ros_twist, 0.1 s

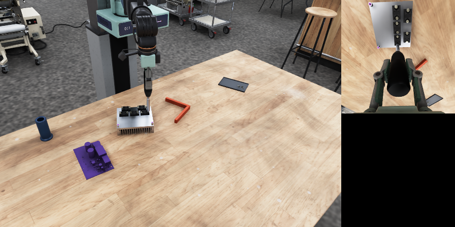R 614 -257 193, 1 2 -100, -87 49 0, 33. Base. Camera 1345 -762 723, -60 52 -61, 63 78 4

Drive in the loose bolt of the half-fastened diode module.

twist: {linear: {x: 0.000, y: 0.000, z: -0.008}, angular: {x: 0.00, y: 0.00, z: 0.00}}
gripper: {position: 0.015}
cmd_vel: {linear: {x: 0.000, y: 0.000}, angular: {z: 0.00}}
